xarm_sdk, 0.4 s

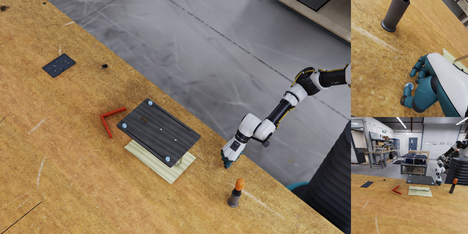R 355 -456 15, 1 1 -100, 100 1 1, 12, tips 17 28 107, 17 66 108, 7 43 74, -10 40 66, -21 39 59. Base. Camera 1277 -48 1703, -45 -37 -81, -69 73 5
arm.set_servo_cartesian([355.4, -455.7, 14.7, 179.4, -0.4, 90.5])
arm.set_gripper_position(108)
arm.move_thumb(17.3, 27.6, 107.1)
arm.move_index(17.3, 66.4, 107.8)
arm.move_middle(6.5, 43.3, 73.8)
arm.move_ring(-9.6, 39.8, 66.1)
arm.move_little(-20.9, 38.7, 59.5)
base.move(0.0, 0.0, 0.0)

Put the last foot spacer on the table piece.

arm.set_servo_cartesian([356.6, -472.0, 27.9, 179.4, -0.4, 90.5])
arm.set_gripper_position(134)
arm.move_thumb(17.3, 25.3, 106.6)
arm.move_index(17.2, 68.2, 107.8)
arm.move_middle(6.1, 43.3, 73.6)
arm.move_ring(-9.6, 39.8, 65.6)
arm.move_little(-20.6, 38.7, 59.0)
base.move(0.0, 0.1, 0.0)
